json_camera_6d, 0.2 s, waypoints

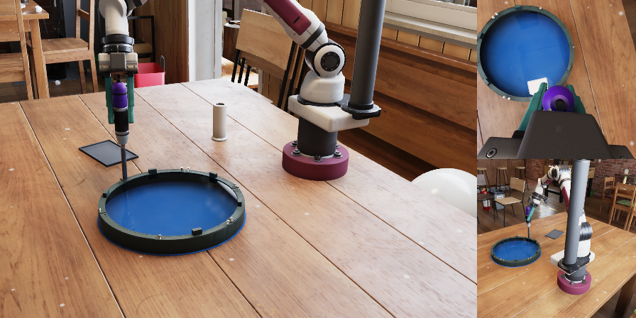R -254 -89 1158, 5 100 -1, -98 5 -18, 30. Camera 585, 3 -91 -41
{"arm": {"position": [-0.254, -0.089, 1.158], "rotation": [0.175, -0.014, -0.984, -0.983, 0.046, -0.176], "gripper": 0.030}}

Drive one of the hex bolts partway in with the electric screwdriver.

{"arm": {"position": [-0.255, -0.090, 1.157], "rotation": [0.176, -0.010, -0.984, -0.983, 0.045, -0.177], "gripper": 0.000}}
